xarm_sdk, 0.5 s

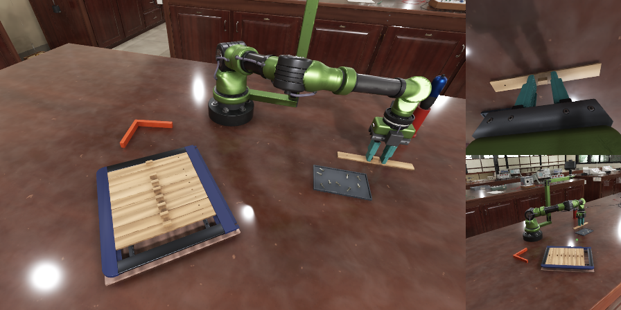R 118 496 18, 0 0 -100, -5 100 0, 31. Camera 785 231 508, -72 -20 -66, -29 96 2
arm.set_servo_cartesian([118.0, 495.6, 18.1, -179.8, 0.2, -177.1])
arm.set_gripper_position(282)

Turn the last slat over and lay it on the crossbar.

arm.set_servo_cartesian([118.0, 495.5, 20.0, -179.9, 0.2, -177.2])
arm.set_gripper_position(2)
